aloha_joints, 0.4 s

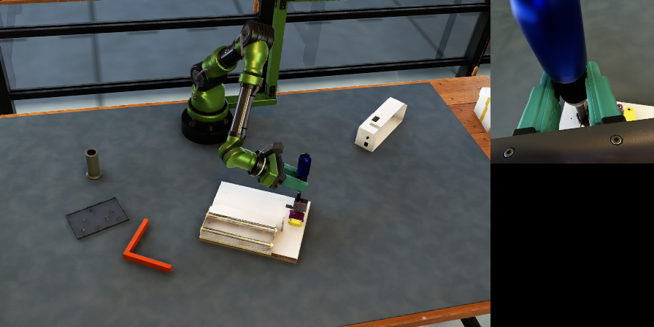R joints -29 37 -37 116 64 98 5, 408 184 124, 16 88 -44, 99 -17 1, 29. Camera 1477 -307 1243, -70 21 -68, 23 97 7
[-0.512, 0.650, -0.646, 2.030, 1.109, 1.716, 0.092, 0.31]

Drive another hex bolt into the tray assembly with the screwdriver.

[-0.518, 0.646, -0.648, 2.031, 1.109, 1.709, 0.102, 0.00]
